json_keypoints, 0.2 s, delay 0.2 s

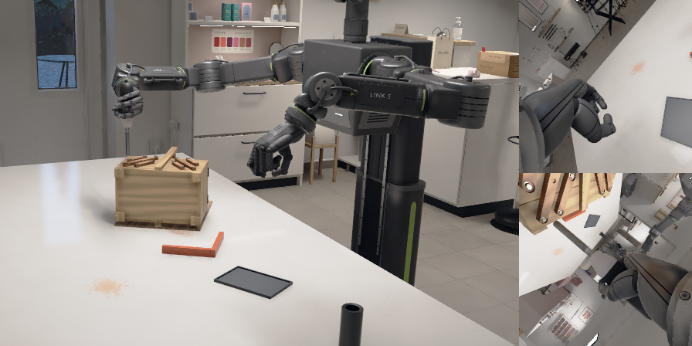R 650 -189 309, 78 59 -21, -62 76 -19, 0, tips 14 39 102, 16 47 104, 5 28 97, -11 39 103, -24 39 91. L 520 383 272, 0 0 -100, -98 17 0, 4, tips 14 -28 90, 15 -51 92, 5 -37 62, -8 -34 56, -18 -33 50. Base. Camera 1152 1484 622, -47 -84 -26, -88 48 4
{"right": {"points": [556.6, -259.4, 333.8, 656.6, -196.6, 310.4, 644.2, -181.3, 306.7], "thumb": [13.6, 39.0, 101.7], "index": [16.1, 47.4, 104.3], "middle": [4.6, 27.6, 97.2], "ring": [-10.5, 39.1, 102.6], "little": [-23.8, 39.4, 91.4]}, "left": {"points": [519.8, 383.1, 391.9, 508.4, 385.0, 271.9, 531.7, 380.8, 272.0], "thumb": [14.2, -27.6, 90.2], "index": [15.0, -51.2, 91.6], "middle": [5.1, -36.6, 62.0], "ring": [-8.4, -34.0, 55.6], "little": [-18.1, -32.8, 50.1]}, "base": [0.0, 0.0, 0.000]}

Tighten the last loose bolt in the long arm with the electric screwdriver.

{"right": {"points": [490.7, -290.5, 345.6, 590.7, -227.5, 322.4, 578.2, -212.3, 318.8], "thumb": [12.8, 49.1, 97.8], "index": [16.3, 37.4, 100.9], "middle": [4.6, 27.8, 97.6], "little": [-23.2, 37.8, 90.9]}, "left": {"points": [519.2, 382.9, 392.3, 508.0, 384.7, 272.3, 531.1, 380.6, 272.3], "thumb": [14.3, -27.4, 90.1], "index": [14.9, -51.6, 91.6], "middle": [4.8, -36.1, 61.8], "little": [-17.3, -32.3, 50.2]}, "base": [0.0, -0.2, 0.000]}
